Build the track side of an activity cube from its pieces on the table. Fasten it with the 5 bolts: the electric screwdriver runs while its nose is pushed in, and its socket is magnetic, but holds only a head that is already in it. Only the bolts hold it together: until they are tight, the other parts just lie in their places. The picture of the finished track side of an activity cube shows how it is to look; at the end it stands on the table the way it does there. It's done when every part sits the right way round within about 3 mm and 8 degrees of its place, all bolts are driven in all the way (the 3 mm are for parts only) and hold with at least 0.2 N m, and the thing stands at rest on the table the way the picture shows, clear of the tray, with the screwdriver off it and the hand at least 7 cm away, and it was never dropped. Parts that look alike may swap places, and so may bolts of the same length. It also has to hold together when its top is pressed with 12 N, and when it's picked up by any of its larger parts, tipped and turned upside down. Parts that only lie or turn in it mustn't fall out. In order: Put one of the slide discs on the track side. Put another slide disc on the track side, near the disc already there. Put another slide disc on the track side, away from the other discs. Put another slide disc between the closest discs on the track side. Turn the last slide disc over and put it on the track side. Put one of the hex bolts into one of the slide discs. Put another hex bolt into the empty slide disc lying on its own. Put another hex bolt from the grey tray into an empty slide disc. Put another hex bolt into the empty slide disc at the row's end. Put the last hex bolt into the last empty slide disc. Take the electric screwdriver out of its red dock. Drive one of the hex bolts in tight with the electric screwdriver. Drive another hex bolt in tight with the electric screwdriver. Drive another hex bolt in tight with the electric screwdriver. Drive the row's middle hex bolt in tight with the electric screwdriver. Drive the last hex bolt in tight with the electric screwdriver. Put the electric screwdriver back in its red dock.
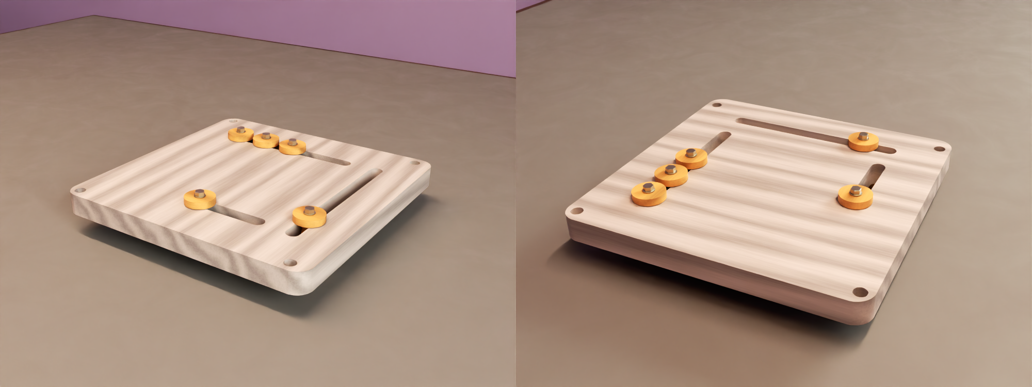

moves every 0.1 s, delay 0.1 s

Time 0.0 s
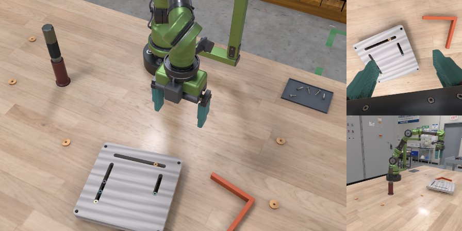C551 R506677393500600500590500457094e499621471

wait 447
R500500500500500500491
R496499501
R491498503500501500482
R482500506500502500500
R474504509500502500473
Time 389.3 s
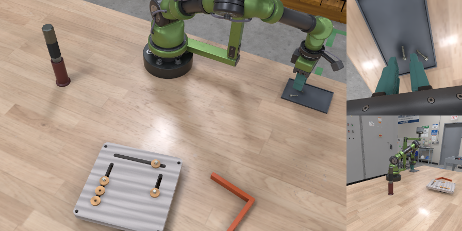C551 R602738475500600499447500415022e535645456

R501505500500501500500e501508494
R501507499
R500508499500501500500e502509495
R501508499
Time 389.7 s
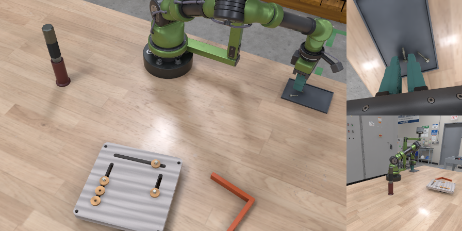C551 R603740475500600499446500416015e536649454

R500506499
R500504500
R500502500
R500501500
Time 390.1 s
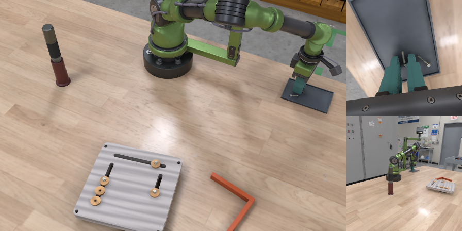C551 R603742475500600499446499416015e536651453

R500500500500500500485
hold
hold
hold
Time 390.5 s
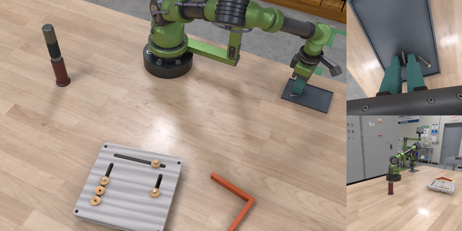C551 R603742475500600499446500416009e536651453

hold
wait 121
R499498500500501500500
R498495499
R495491498500503500500
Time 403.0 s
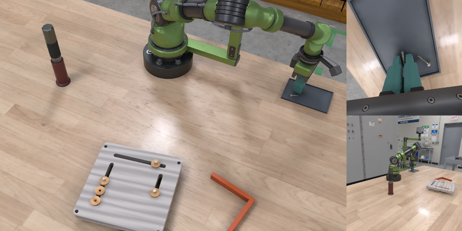C551 R603742475500600499445499416008e536651453

R490486495500506500500
R483483491500509500500
R476483485500513500500
R471485482500516500500
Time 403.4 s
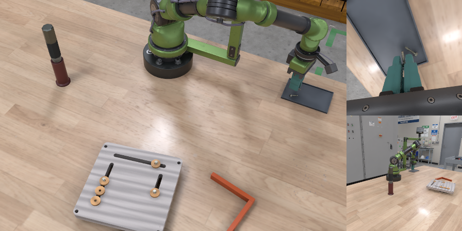C551 R597736471501600499437500422008e531646453

R467490481500518501500
R466493481501519501500e467488497
R466494480501519500500
R467495480500518500500
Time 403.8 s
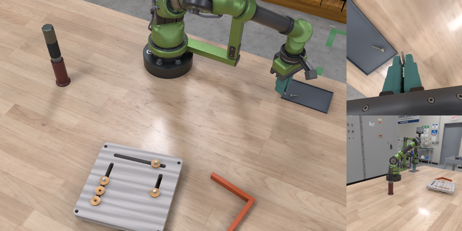C551 R583731463500600500418500442008e517639452

R467497480500518501500
R467498481500519501500
R467498481500519500500
R467499480500518500500
